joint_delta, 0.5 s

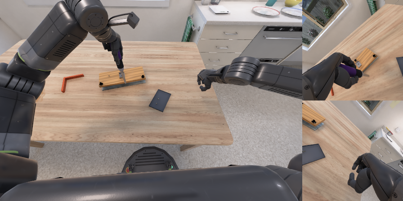R joints 110 73 -112 128 55 -62 65, 441 -286 143, 0 0 -100, 100 0 0, 2, tips 18 34 107, 18 60 108, 7 43 74, -10 40 66, -21 39 60. L joints 87 30 -58 106 56 -106 59, 512 114 275, -5 4 -100, -100 1 5, 23, tips 15 -26 124, 23 -64 125, 6 -64 125, -10 -43 56, -22 -42 51. Torso joints 245. Base. Head -3 53. Camera 107 -5 559, 53 -4 -85, -6 -100 0

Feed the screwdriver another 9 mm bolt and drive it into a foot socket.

R499500499500499501501501t500500500i499501500m500500499r500500500l500500500 L505415455361453609447485t501476492i499510497m500509497r500500500l500500500 B500500500
